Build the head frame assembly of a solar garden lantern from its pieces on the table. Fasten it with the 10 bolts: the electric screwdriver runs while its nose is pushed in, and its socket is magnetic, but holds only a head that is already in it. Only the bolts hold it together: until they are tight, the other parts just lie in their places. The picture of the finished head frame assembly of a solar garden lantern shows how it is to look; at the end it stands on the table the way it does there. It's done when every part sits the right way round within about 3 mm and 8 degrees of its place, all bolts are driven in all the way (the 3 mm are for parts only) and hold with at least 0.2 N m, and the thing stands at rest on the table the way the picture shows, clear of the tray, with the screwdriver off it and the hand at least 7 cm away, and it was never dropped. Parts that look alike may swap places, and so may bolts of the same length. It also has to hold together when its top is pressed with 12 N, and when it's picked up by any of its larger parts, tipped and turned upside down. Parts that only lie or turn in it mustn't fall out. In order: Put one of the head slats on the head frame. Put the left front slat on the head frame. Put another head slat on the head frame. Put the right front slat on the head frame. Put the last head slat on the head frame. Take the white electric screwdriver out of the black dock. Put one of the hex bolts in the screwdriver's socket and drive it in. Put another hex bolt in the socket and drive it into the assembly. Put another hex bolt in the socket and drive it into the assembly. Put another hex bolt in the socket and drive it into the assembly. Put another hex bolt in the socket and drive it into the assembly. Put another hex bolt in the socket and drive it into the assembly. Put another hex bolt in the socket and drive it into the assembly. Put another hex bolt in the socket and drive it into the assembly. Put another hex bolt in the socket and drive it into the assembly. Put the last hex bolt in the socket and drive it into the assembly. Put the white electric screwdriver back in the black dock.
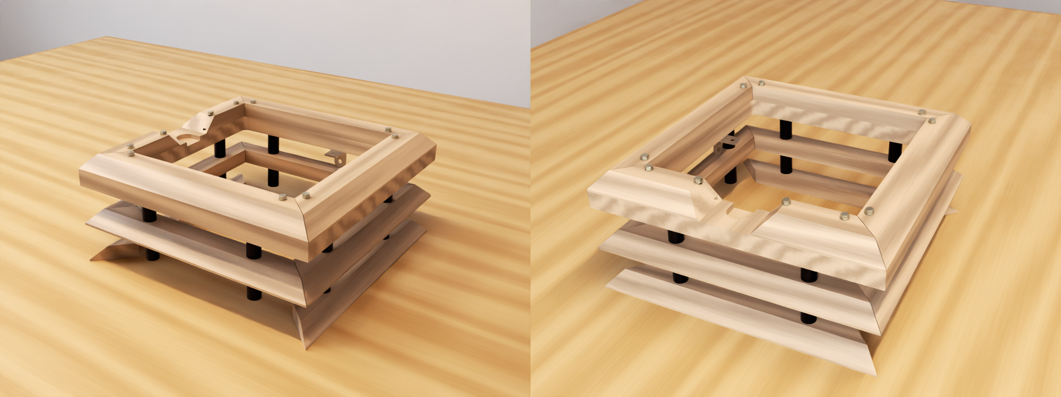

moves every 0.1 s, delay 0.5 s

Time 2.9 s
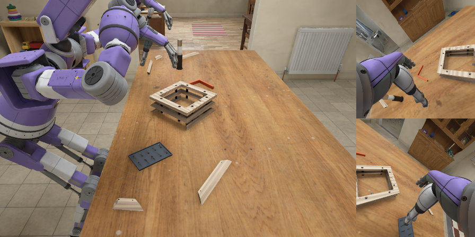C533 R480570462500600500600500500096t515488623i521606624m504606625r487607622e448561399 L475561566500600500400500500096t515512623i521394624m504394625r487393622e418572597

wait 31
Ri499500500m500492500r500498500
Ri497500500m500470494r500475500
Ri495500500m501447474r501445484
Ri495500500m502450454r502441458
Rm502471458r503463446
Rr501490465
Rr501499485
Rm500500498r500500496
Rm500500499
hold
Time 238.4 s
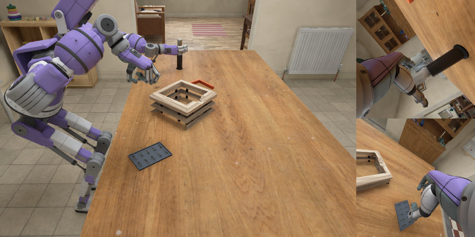C533 R467584445500600500599500483026t516518606i516575607m506544574r490540566e395570402 L505615658547504588412496547096t515513623i521394624m504393625r488394622e392589647

L506500509
L505499506
L505500505
L504500504
hold
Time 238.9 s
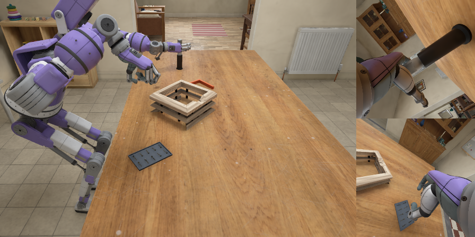C533 R467584445500600500599500483026t516518606i516575607m506544574r490540566e395570402 L509615667548504588412496548096t515513623i521394624m504393625r488394622e394589647

L501500502
hold
hold
hold
hold
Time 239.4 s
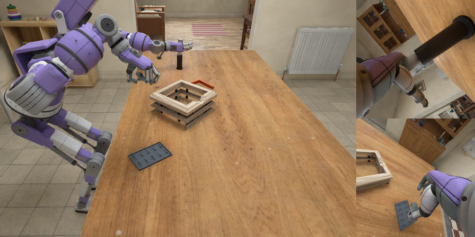C533 R467584445500600500599500483026t516518606i516575607m506544574r490540566e395570402 L511615669548504588412496548096t515513623i521394624m504393625r488394622e396589646

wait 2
Lt500499500i500503501
Lt504487503i500525503m500512501r500504501
Lt512460502i500557488m500541492r500529500
Lt514438490i499562457m501561464r502563477
Lt512443481i500535443m501550444r503562445
Lt508464481i500506457r504534441
Lt503484487m500504475r501506462
Lt501494493i500498492m500500489r499498485
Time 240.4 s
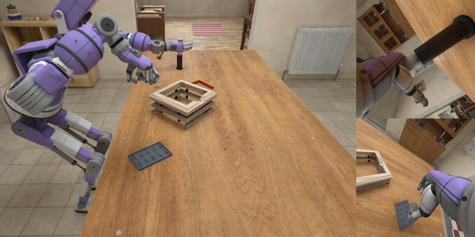C533 R467584445500600500599500483026t516518606i516575607m506544574r490540566e395570402 L512615669548504588413496548084t518505625i521411627m504401626r488397622e396589646

Lt501495494i500497491m500498490r499496487
Lt501496496i500496491m500496491r499494489
Lt501495497i500495490m501496490r499494488
Lt500495498i500494490m501495490r499493488
L500499500i500494489m501494489r499492487
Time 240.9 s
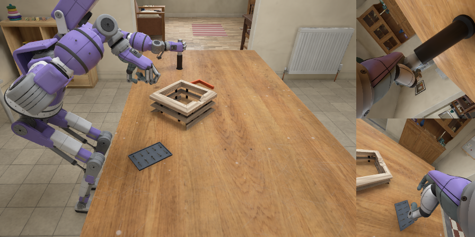C533 R467584445500600500599500483026t516518606i516575607m506544574r490540566e395570402 L512615669548504588412496548000t533441607i520462573m505462572r491466569e396589646

L500498500t500495498i501493489m500494488r499492486
L500496500t500494497i501492488m500493488r499491486
L500493500t500494496m500493488r499490486
L500489500t500493496m500492487r499490485
L500483500t499493495i501492488m500491487
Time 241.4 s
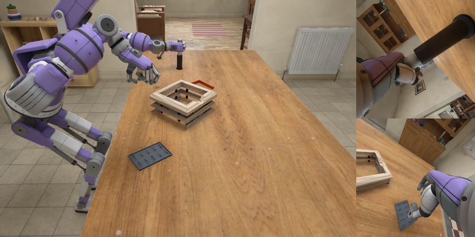C533 R467584445500600500599500483026t516518606i516575607m506544574r490540566e395570402 L512615669548504588412496548000t534438604i520463571m506463570r490467567e396589646

L500477499499500501500
L500469499t499493495r499490485
L499464500
L499463500499500500500
L500464500t499493495r499490485
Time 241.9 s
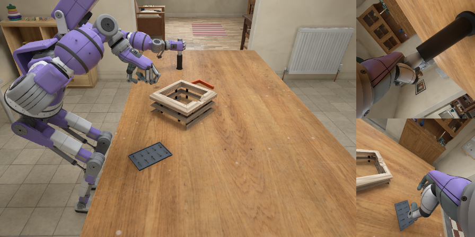C533 R467584445500600500599500483026t516518606i516575607m506544574r490540566e395570402 L512611670548503588412496548000t535436603i520463570m505464569r490467566e396588646

L500465501i501493488
L500472500r499490484
L500480499t498493495i501493487
L501488499
L500495499t498492495m501491487
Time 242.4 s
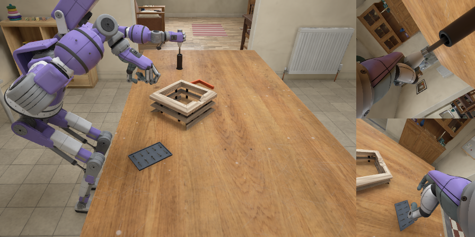C533 R467584445500600500599500483026t516518606i516575607m506544574r490540566e395570402 L512595669548504588412496548000t535436602i520463570m505464569r491467565e394583647

L500498500r500490484
hold
hold
hold
hold
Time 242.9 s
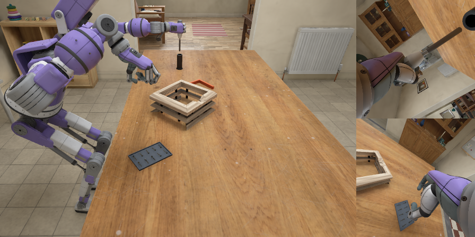C533 R467584445500600500599500483026t516518606i516575607m506544574r490540566e395570402 L512584669548504588412496548000t535435602i520463569m505464569r491468565e394581648

hold
hold
Lm500491488r499490484
Li500493487
Lt498491495
hold
hold
hold
hold
Lt498491493
hold
Li501493487
hold
Lr499490485
Lm500491488
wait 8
Li502493487
hold
hold
Lt499497498
Lt499499500i501493487
Lt499499500
hold
Lm500490488
R500500499501501500500 Lt499497498
R500501498503503501500 Lt499496498
R501503496507507502500 Lt499496497
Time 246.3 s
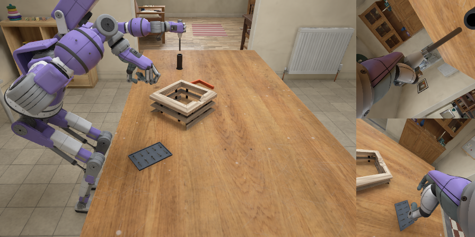C533 R467584445500600500599500483026t516518606i516575607m506544574r490540566e395570402 L512583669548504588412496548000t535437603i520464569m505464569r491468565e394581648

R502506494511512502500 Lt498495497
R502508493514516503500t500502500
R502509491517519504500t500505500i501495499m500500499r500500499
R503510490519521505500t501513498i502487496m500500497r500500497 Lt499497498
R503511490519522505500t502520494i504480492 Lt499498499
R502511491518523505500t501515495i502486495m500500497r500500497
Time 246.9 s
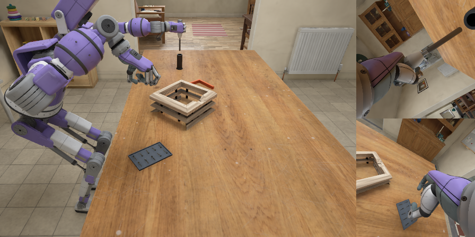C533 R468586444499599513595505471026t516518606i516575607m506544574r490540566e394571402 L512583669548504588412496548000t535437603i520464569m505464569r491468565e394581648

R502512492518523506500t500492502i498508504m500500502r500500503
R502511491518524506500i497514507 Lt499497498
R501512490517524506500 Lt499496498i500492488
R500511490516524507500t500497501i500502501m500500501
R500511492516524507500i500499500 Lt499495498m500490489
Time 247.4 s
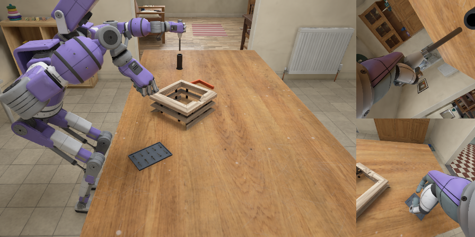C533 R469590441501591542579525444000t518537602i520557601m506544571r490540563e389573400 L512583669548504588412496548000t535437603i520464569m505464569r491468564e394581648

R501511493515524507500 Lt499495497
R501511493515524507500
R501512493515525508500t499501500i500499500 Lt499494496i501492488
R501512493514526509500t500506499i501494498m500500499r500500498
R501510494514525509500t501511497i502489496m500500497r500500497 Lt498494496
